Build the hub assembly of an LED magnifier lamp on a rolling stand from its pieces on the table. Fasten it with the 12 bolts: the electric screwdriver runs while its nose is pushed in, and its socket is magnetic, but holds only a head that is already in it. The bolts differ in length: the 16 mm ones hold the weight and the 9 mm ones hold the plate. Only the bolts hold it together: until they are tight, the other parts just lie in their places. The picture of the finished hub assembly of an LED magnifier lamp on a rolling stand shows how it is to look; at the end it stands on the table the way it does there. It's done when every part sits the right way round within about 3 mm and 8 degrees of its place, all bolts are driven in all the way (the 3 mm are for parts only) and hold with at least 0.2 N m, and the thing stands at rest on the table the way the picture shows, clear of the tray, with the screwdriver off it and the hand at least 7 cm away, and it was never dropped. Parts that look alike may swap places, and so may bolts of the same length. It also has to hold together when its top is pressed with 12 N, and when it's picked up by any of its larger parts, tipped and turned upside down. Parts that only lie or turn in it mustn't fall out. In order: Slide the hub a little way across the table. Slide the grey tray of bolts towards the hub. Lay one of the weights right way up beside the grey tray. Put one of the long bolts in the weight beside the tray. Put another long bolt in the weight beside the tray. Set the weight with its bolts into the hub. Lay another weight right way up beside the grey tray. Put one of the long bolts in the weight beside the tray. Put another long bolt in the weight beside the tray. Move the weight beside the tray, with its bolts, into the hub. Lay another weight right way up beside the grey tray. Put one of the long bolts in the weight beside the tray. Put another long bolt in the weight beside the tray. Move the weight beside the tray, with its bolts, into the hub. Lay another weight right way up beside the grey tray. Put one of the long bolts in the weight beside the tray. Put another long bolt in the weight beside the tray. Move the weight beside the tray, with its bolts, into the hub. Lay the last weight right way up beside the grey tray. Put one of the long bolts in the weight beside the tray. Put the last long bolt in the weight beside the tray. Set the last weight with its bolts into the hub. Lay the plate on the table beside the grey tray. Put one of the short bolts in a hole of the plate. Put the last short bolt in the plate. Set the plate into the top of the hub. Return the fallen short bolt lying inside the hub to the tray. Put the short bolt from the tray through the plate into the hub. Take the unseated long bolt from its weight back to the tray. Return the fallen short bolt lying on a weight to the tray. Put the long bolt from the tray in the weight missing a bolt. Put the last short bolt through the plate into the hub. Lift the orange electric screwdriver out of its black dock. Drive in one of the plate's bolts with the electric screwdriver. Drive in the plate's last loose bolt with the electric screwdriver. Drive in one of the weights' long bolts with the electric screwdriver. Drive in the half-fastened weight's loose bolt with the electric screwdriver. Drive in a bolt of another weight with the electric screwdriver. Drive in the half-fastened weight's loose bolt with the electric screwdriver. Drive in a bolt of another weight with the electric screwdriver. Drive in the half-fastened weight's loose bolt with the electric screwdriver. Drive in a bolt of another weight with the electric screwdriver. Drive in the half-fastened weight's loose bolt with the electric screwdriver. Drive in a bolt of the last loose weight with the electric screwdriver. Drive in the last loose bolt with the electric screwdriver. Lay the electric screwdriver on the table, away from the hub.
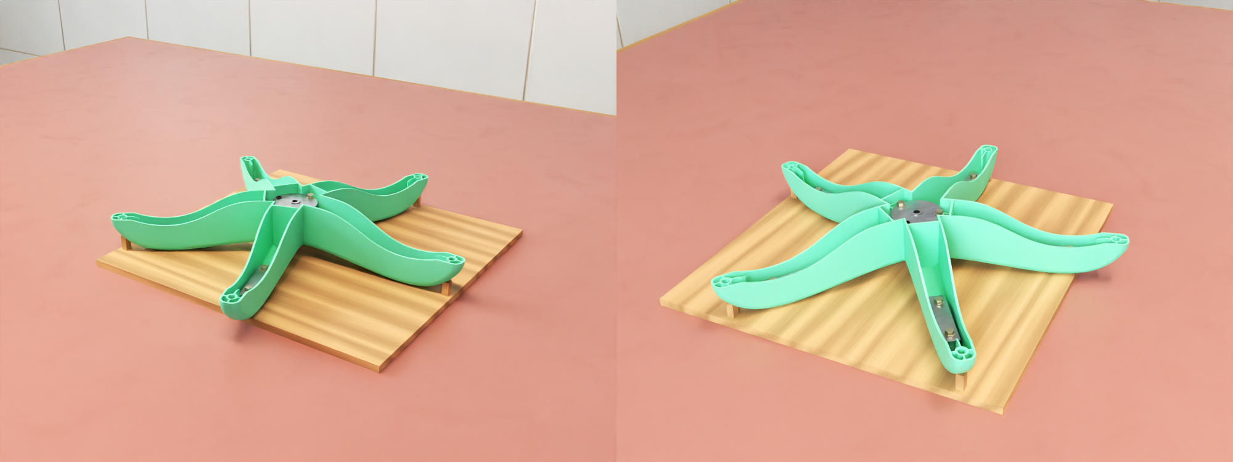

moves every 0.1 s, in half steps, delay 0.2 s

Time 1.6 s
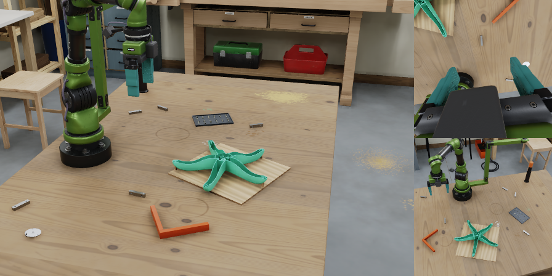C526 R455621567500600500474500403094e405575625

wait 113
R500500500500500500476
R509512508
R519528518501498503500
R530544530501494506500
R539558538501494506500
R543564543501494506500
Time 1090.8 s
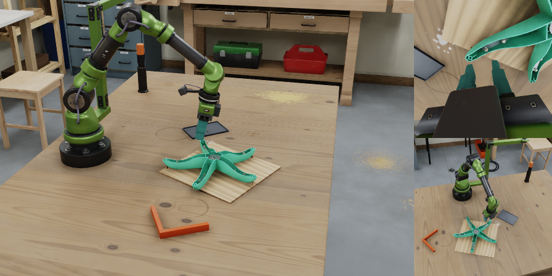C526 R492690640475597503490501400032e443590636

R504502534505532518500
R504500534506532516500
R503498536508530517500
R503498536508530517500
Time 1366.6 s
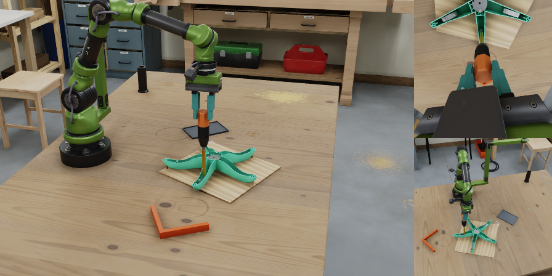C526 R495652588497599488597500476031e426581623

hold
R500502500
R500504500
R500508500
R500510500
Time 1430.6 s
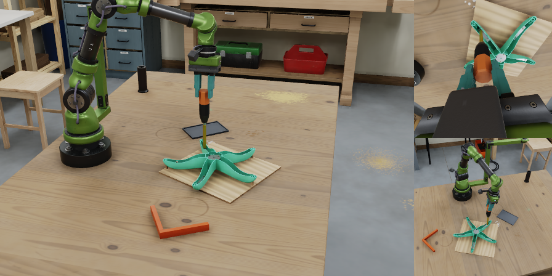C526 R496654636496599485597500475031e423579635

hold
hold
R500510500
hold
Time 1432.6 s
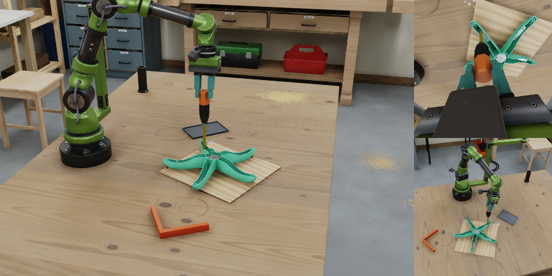C526 R496654636496599485597500475031e423579635

R500498500
R500496500
R501498503498500499500
R496500514492500497500
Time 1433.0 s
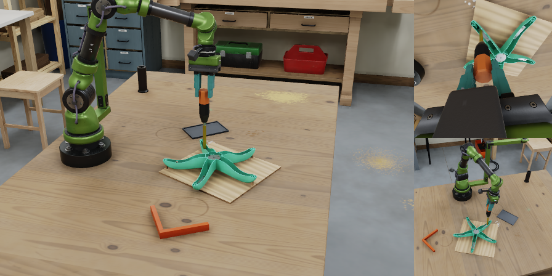C526 R496653636496599485597500475031e423579634

R494502527483500496500
R493504536477500494500
R491506539476500493500
R491508539476500493500
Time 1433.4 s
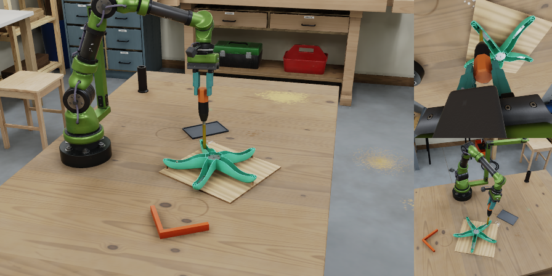C526 R495653640498597476597495475031e422579636

R491510539476500493500
R491512539474500492500
R492514538476500493500
R494516534477500494500
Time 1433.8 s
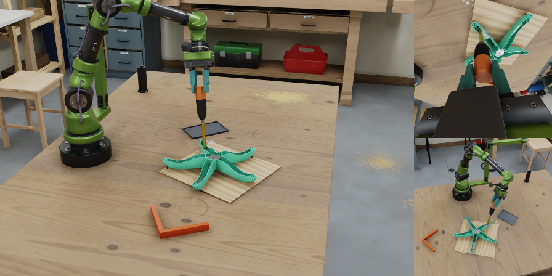C526 R493655650504589455596484477031e424580643

R494514527482500495500
R496508517489498498500
R498500506
R499494504500500500500
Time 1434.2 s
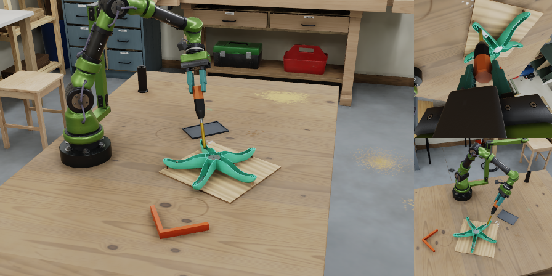C526 R491658656507582443596478480031e428582647

R499490504
hold
hold
hold
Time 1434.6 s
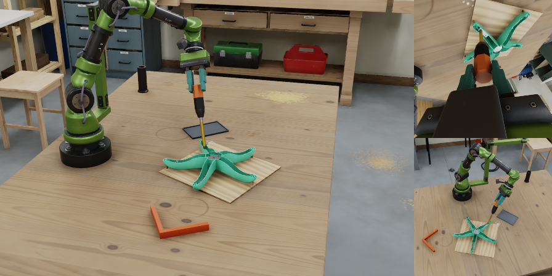C526 R491657657507581442596478480031e428582648

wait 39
R500484500
R500462500
R502452482505502503500
R507452454511502512500
R511462430517500518500
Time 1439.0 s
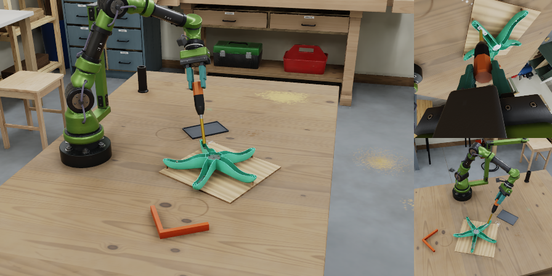C526 R491652656506582443596479480031e425581647

R511476418520500521500
R513490412522502522500
R513498412520502523500
R512502414520500523500
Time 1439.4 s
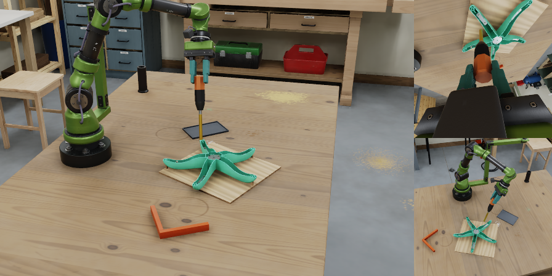C526 R493645641493589455597496477031e425580640

R512506414522500522500
R511508426518500519500
R507508442514500514500
R504506465509500508500
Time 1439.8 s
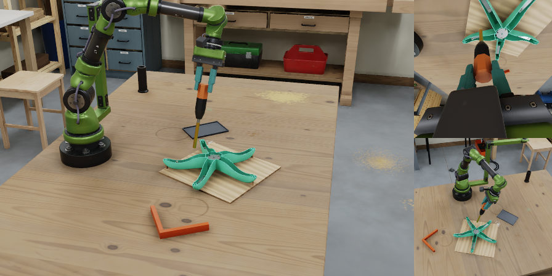C526 R496646624479593469596514477031e431582635

hold
hold
hold
hold
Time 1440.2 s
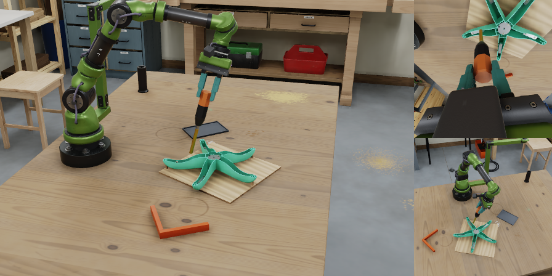C526 R497647616472593476595523479031e435585631

hold
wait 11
R499502494499500502500
R497510486
R495518482499500502500
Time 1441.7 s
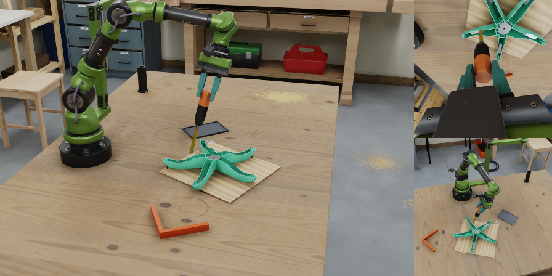C526 R497647615472593476595523479031e436585631

R496520488
R496516495
R497512498
R497508501
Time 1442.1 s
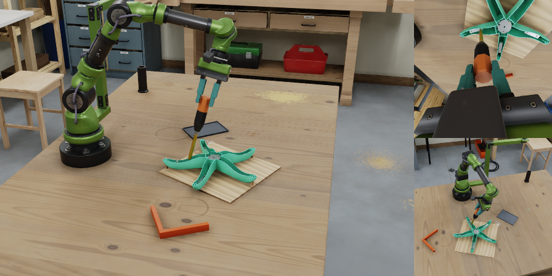C526 R496652613471593475595524478031e436585630

R497502501
R496498499
R494498498
R489498498499498497500
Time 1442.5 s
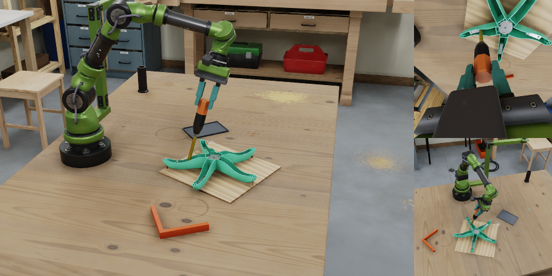C526 R495653613471593475595523478031e435585630

R478496493502498489500
R469494489507500483500
R466494487508502481500
R465496488506500480500
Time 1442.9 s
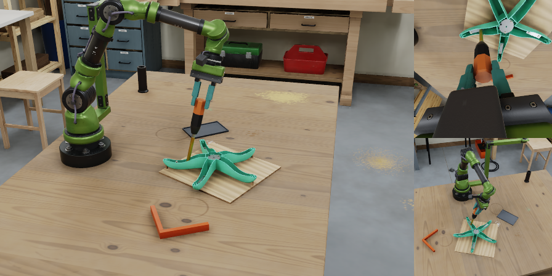C526 R491652611480595478597516480031e427580630

R465498488506500480500
R466498487508500481500
R468498486506500484500
R478498493503500488500
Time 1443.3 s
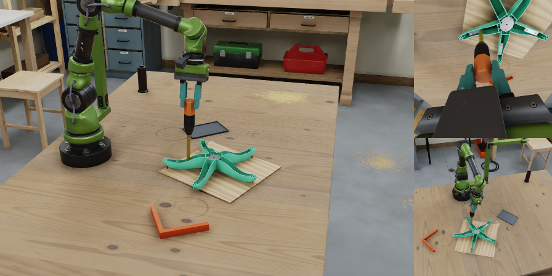C526 R484652609494598483598503480031e415576631

R494498498499500497500
R508496503498500506500
R511496505497500508500
R509496504497500505500
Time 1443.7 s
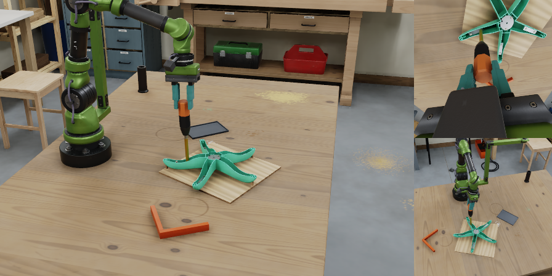C526 R482652608499599485598498480031e408575632

R505496503
R502498501
hold
R500502500
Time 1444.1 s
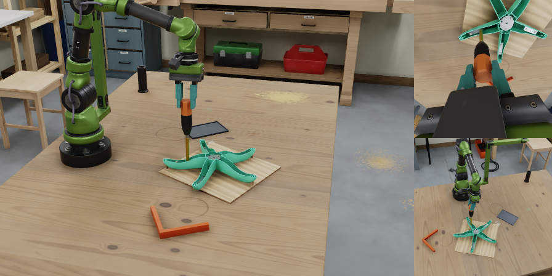C526 R483651608497599484598500480031e410575632

hold
hold
hold
hold
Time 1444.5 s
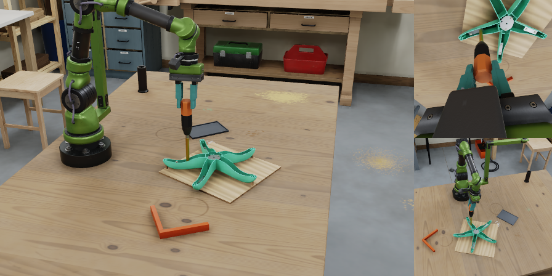C526 R483652608497599484598500480031e410575632

hold
hold
R501502498
R503502499
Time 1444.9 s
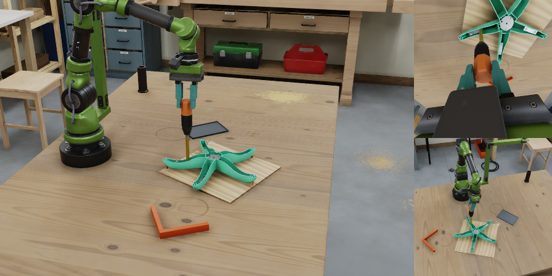C526 R483652608497599484598500480031e410575632

R502502501
R499500504500500500500
R496500502
R494500501
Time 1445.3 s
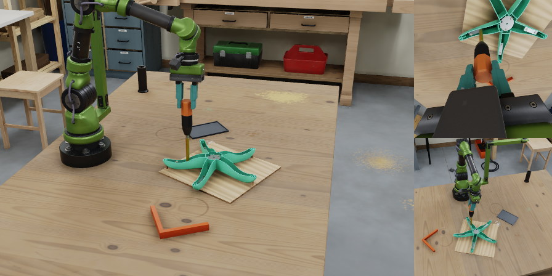C526 R483652608496599484598500480031e411575632

R495500497
R499500494
R503500495
R506500499
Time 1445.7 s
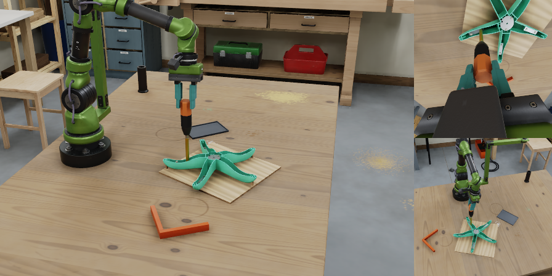C526 R482652608497599484598499480031e410575632

R503500502
R502500504
R499500504
R495500504
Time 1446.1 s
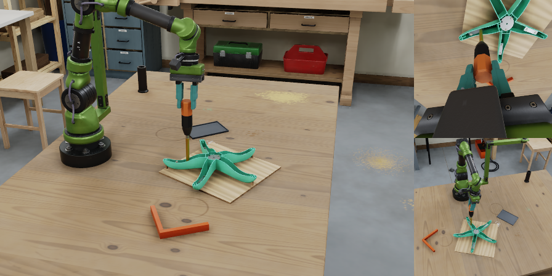C526 R483652608496599484598501480031e411575632

R494500501
R495500497
R499500497
R503500499
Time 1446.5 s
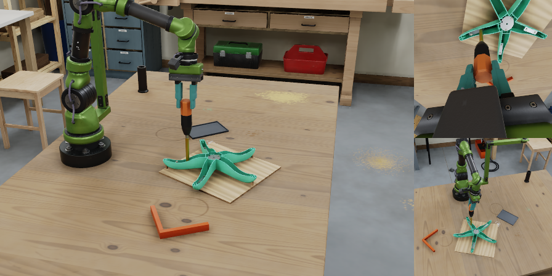C526 R482652609497599483598499480031e410575632

hold
hold
hold
hold
hold
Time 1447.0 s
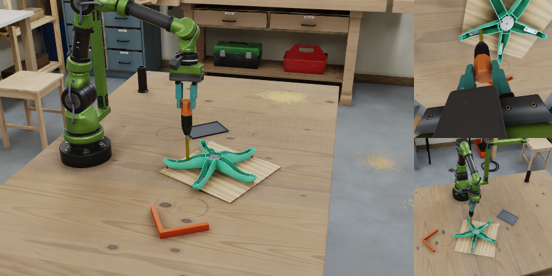C526 R483652608497599484598500480031e410575632

hold
R500502500
R500504500
R500508500
R498510499
R498510499
R500510500
R500510500
hold
